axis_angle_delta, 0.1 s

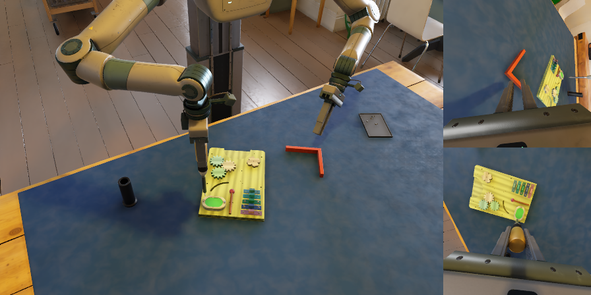R 534 -380 991, 0 3 -100, 90 -43 -1, 34. L 476 124 836, 34 -60 -72, 18 -71 68, 20. Base. Camera 1206 -673 1736, -64 34 -69, 47 88 0

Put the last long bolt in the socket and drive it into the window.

right position: 0.0 -0.5 -1.3; rotation: -0.96 -0.27 0.05 1.0; gripper: 0.0
left position: -0.4 6.4 -0.3; rotation: -0.16 0.67 0.73 19.6
base: 0.0 0.0 0.0
